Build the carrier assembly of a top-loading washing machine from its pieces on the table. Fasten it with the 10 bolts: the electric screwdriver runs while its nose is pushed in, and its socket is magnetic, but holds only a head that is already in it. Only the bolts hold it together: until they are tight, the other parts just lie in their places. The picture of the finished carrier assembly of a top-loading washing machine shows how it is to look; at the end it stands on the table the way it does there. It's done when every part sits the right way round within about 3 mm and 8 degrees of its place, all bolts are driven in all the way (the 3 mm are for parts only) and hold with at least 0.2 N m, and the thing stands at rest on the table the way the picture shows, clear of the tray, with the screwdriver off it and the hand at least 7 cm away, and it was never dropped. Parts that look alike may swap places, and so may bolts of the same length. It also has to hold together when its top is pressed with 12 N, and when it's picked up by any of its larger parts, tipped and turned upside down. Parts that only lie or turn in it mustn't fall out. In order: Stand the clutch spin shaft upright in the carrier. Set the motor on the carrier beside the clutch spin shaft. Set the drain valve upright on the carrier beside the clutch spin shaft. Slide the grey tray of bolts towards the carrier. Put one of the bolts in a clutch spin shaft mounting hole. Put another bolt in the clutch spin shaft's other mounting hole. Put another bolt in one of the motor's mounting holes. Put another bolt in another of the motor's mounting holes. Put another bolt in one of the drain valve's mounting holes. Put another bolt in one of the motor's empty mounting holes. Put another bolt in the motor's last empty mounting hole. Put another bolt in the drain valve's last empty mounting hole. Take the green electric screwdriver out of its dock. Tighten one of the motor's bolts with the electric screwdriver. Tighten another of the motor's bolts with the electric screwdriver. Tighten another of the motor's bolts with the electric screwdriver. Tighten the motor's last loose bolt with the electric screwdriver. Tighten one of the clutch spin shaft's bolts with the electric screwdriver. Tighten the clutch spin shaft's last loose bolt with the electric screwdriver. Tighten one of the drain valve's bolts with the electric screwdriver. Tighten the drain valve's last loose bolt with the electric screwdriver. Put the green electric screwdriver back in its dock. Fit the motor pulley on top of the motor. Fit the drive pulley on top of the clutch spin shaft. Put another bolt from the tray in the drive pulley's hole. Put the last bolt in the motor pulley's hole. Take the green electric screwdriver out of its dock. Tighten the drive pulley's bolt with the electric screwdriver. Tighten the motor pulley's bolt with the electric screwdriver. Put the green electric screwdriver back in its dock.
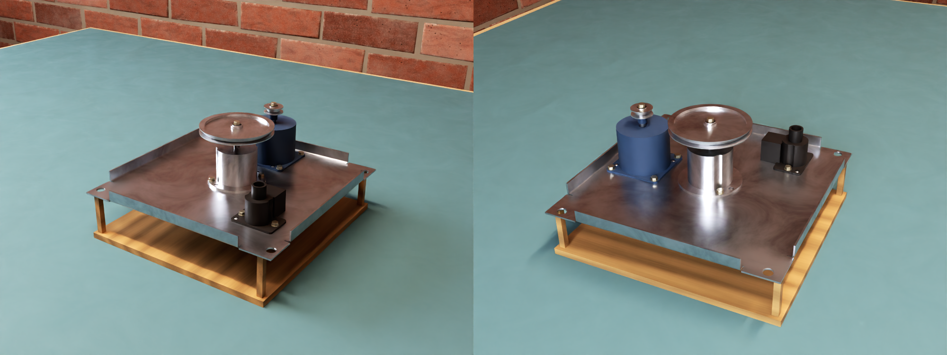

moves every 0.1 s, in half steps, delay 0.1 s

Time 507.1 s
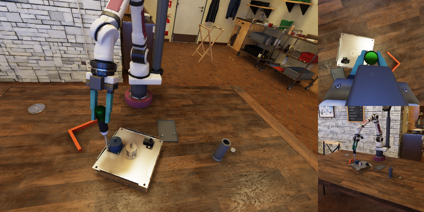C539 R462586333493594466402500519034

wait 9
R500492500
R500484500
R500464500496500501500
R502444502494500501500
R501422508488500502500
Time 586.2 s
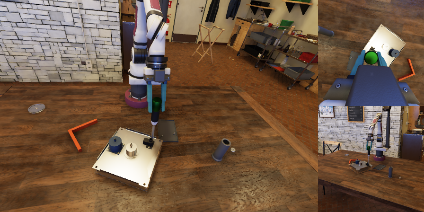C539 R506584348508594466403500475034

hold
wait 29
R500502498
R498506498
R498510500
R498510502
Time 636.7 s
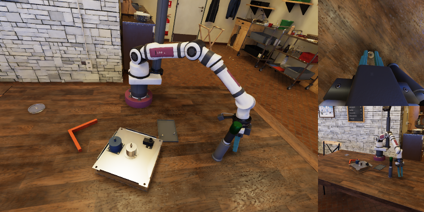C539 R605634353521596485443500418019

R500444498
R500444498
R499438494498502498500
R496432487497502495500
R492424476495504493500
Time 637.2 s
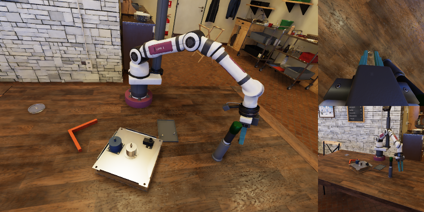C539 R605618351523596483442500419019

R489416466493506491500
R482410461492508489500
R476410458492508489500
R472410457490508488500
R468412459489508490500
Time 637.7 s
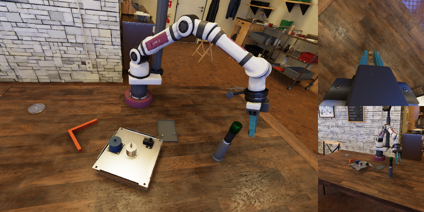C539 R600597342531592476437500422019

R462416458489510490500
R460416457489510490500
R453420460489510490500
R445422463489512490500
R438426466491512493500
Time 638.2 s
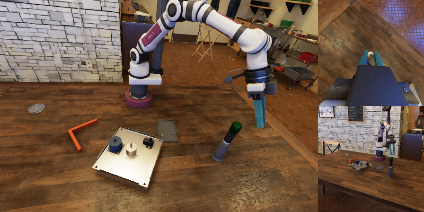C539 R589574332537586464431500428019

R434430470491512495500
R428436471491514495500
R421440472491516495500
R415448475492516497500
R411456476494516497500
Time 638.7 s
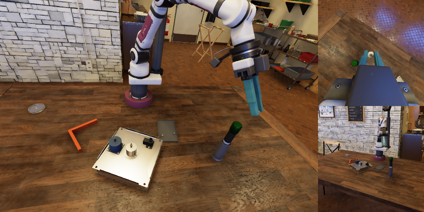C539 R570556324538579452422499437019

R409468476496518499500
R404478477496518501500
R400486478496520501500
R396494482498520502500
R393500487500520502500
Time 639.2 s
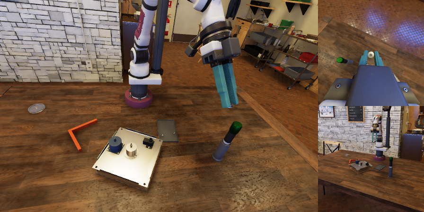C539 R542549317530576443413498452019

R394506494502520502500
R397512498503520505500
R399518501503520505500
R400528503505522505500
R402540505507522505500
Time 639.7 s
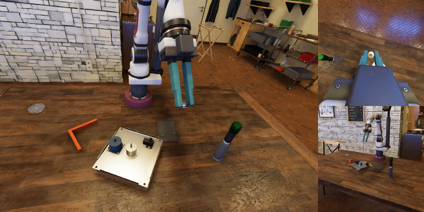C539 R515552317518578440405497468019

R408548508509520505500
R411554513512518504500
R416560519514518504500
R421568524516518504500
R429574527518518503500
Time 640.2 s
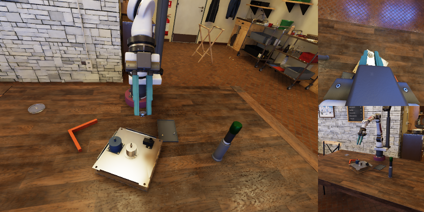C539 R492567321507584446401497483019

R435576530520516503500
R440580533522514503500
R448582536522514501500
R453584539522514499500
R457584544522512499500
